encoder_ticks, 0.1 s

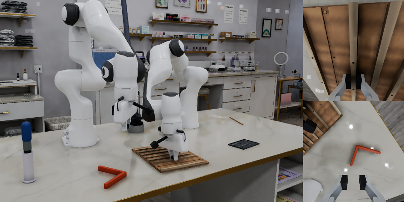R joints -16 0 16 140 0 40 -45, 539 -360 200, -1 0 -100, 70 -71 -1, 22. L joints 76 52 -32 101 36 30 109, 533 -116 26, 16 -2 -99, -98 12 -16, 8. Camera 1574 -923 509, -82 54 -17, 55 84 1
1861,2048,2235,3643,2047,2502,1536,22,2917,2639,1688,3194,2461,2393,3286,8

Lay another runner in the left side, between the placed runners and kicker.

1861,2048,2235,3643,2047,2502,1535,23,2910,2642,1691,3183,2458,2418,3286,0
